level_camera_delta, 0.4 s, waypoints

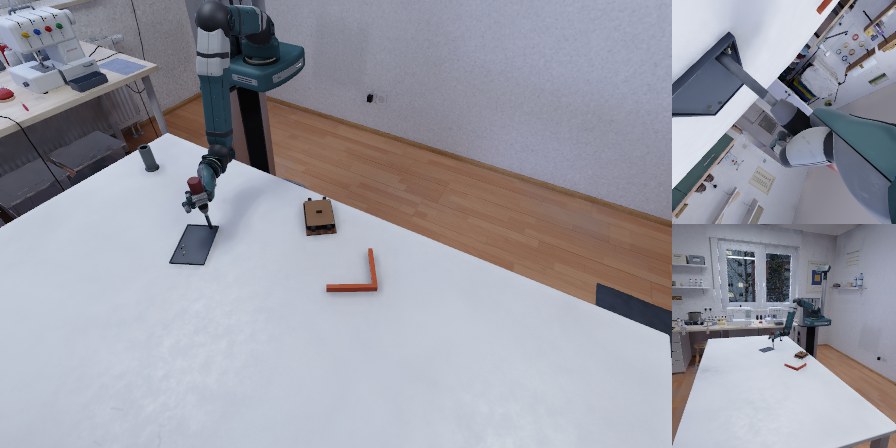R -409 647 705, -72 2 -70, 69 -7 -72, 0, tips 35 65 102, 20 40 65, 5 40 64. Base. Camera 780, 1 71 70, 100 -2 0

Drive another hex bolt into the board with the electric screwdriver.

R487496491509502490500t500501500i501509494m500506497 B500500500
